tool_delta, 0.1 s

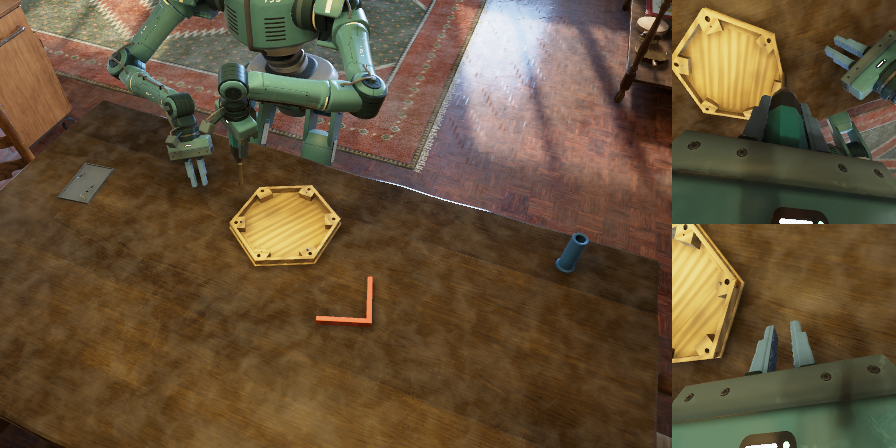R -375 1027 1014, 15 86 -48, -99 12 -10, 18. L -235 851 956, -10 99 13, -60 -16 78, 34. Base. Camera 1111, 0 77 64, 100 0 0

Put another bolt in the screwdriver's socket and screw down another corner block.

R488551489497491508500 L469517489487501500466 B500500500
